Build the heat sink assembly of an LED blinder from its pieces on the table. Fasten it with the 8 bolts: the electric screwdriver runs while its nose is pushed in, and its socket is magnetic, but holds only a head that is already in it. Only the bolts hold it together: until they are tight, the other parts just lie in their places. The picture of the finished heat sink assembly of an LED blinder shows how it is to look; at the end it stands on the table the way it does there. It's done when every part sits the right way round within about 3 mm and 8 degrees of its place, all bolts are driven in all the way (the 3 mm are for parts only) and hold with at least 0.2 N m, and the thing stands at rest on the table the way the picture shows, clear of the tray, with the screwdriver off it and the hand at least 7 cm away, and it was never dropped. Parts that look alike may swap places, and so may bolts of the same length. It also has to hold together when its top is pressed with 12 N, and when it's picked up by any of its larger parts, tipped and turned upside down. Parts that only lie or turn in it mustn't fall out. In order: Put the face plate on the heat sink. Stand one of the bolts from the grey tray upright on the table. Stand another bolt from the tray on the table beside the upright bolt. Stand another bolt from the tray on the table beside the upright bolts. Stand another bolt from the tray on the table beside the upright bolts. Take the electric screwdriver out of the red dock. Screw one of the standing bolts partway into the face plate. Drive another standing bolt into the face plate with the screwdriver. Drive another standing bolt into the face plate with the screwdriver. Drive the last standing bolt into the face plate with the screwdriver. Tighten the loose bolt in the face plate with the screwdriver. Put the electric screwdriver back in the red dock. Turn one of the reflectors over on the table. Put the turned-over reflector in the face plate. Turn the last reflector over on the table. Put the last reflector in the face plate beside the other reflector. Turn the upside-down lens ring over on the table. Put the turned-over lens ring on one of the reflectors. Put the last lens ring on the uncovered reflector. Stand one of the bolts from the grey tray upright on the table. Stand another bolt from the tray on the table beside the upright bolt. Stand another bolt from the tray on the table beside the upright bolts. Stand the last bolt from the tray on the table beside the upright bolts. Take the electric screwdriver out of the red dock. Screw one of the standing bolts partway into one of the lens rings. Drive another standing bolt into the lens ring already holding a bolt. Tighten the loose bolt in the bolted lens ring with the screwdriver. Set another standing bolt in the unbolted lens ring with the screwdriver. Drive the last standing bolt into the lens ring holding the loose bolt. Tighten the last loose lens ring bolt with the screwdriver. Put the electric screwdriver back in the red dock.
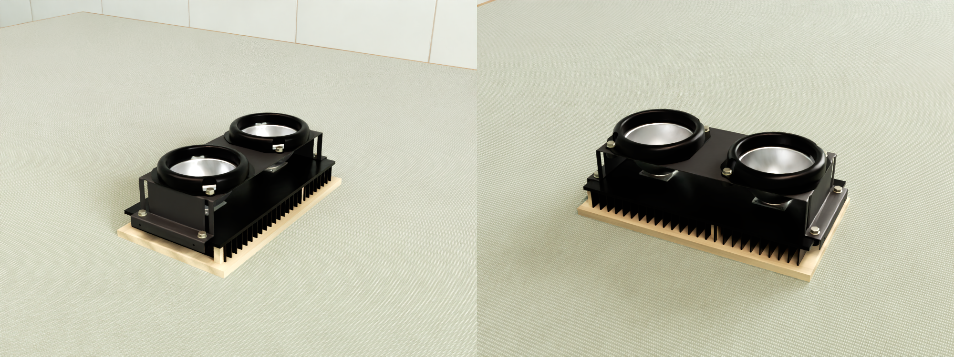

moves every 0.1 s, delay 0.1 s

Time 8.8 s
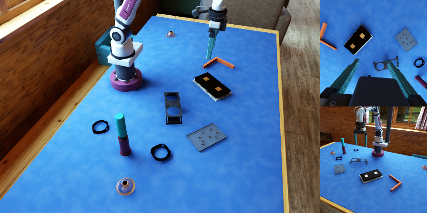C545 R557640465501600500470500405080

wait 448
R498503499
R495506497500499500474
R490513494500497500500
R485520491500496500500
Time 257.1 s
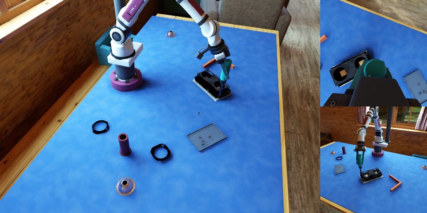C545 R581672467544590500500500400033

hold
hold
hold
hold
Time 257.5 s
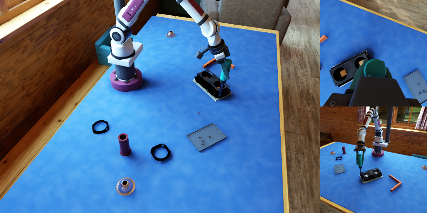C545 R581672467544590500500500400033

hold
hold
hold
hold
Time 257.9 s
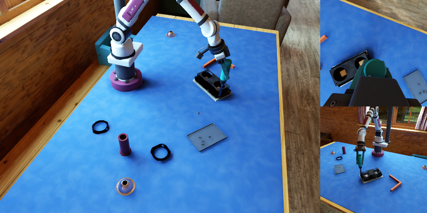C545 R581672467544590500500500400033

hold
hold
hold
hold
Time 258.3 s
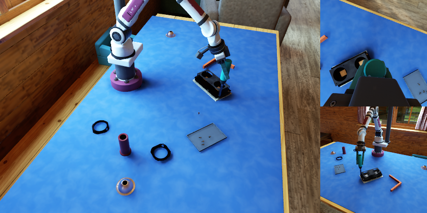C545 R581672467544590500500500400033

hold
hold
hold
hold
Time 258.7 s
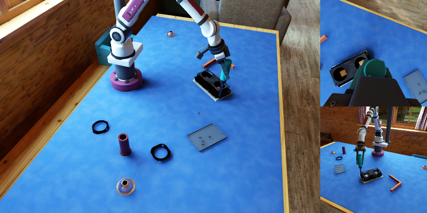C545 R581672467544590500500500400033

hold
hold
hold
hold
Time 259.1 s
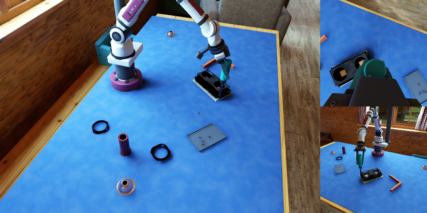C545 R581672467544590500500500400033

R501501500
R501500500
hold
hold
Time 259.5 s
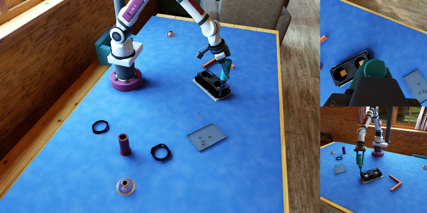C545 R582671467544590500500500400033

R501501500501500500500
R501501499502500501500
R502501498503500501500
R502502498503500502500
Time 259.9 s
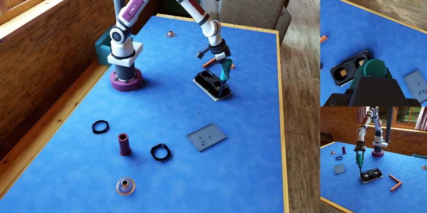C545 R582671466543590501500501400033

R503502497504501502500
R504502496505501502500
R504502495506500503500
R505503494506500503500
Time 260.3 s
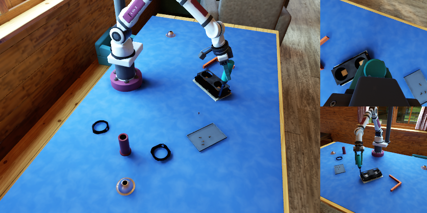C545 R583671465539592506500507400033

R505503493506500503500
R505502493506501503500
R504503493506501502500
R504503493506501502500
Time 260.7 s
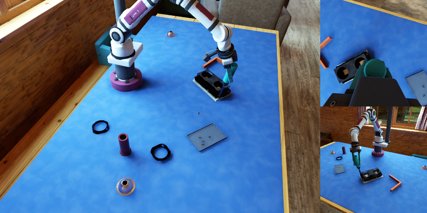C545 R585672462534593515499516401033

R505504493506500503500
R505504494505500503500
R504504494505501502500
R504504494505501502500
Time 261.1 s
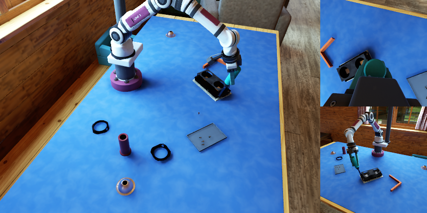C545 R586673459529593523498525403033

R503503495504501502500
R503503496503500501500
R502503497502500501500
R502502498
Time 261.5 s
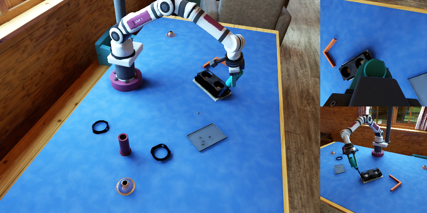C545 R587673457525592530497531405033

R501501499500500500500
hold
hold
R501500499
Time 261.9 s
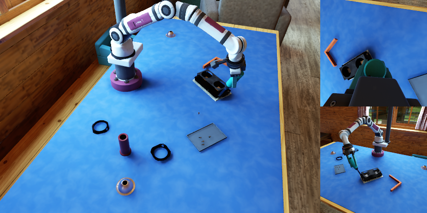C545 R588673457525592531496532405033

R501499499
hold
R501497499
R501497499
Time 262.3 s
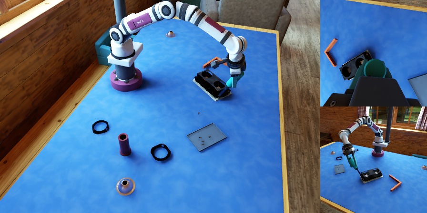C545 R588673457525592530496532405033

R501496500
R501496500
R503496499
R504497499
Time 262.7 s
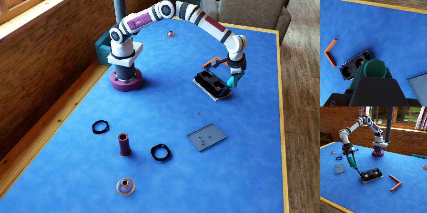C545 R588672457525592530497532405033

R505498500
R504499500
hold
hold
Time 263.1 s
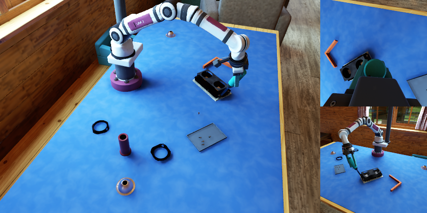C545 R590672456525592530497532405033

hold
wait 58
R500495499
R500488498
R498483497500499499500
